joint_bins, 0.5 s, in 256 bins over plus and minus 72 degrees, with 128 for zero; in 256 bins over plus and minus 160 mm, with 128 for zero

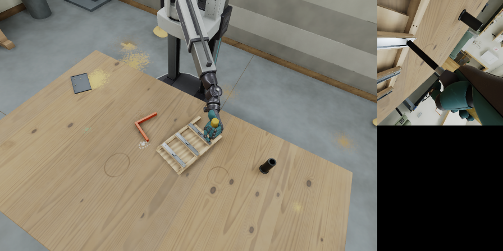R joints -47 72 151 -98 -20 8, 669 508 143, 97 -18 -14, 15 96 -22, 0, tips 36 64 102, 19 32 73, 5 29 74, -8 26 68, -20 27 67. Torso joints 660. Base. Camera 1121 610 943, -50 -21 -84, -49 87 7

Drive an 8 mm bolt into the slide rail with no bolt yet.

128 128 128 128 128 128 0 128 129 128 128 128 128 128 128 128 128 128 128 128 128 128 128 128 128 128
